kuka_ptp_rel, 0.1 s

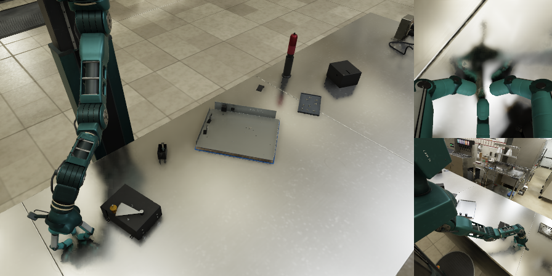R joints 39 45 54 -23 -67 -143, 513 -401 1, 0 0 -100, -29 96 0, 22, tips 0 -20 136, 17 10 136, -16 9 136. Torso joints 565. Base. Camera 1175 -422 932, -55 47 -69, 66 75 0

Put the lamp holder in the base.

PTP_REL {A1 0.00, A2 0.04, A3 -0.32, A4 -0.05, A5 0.26, A6 0.12}
GRIP(21.3)
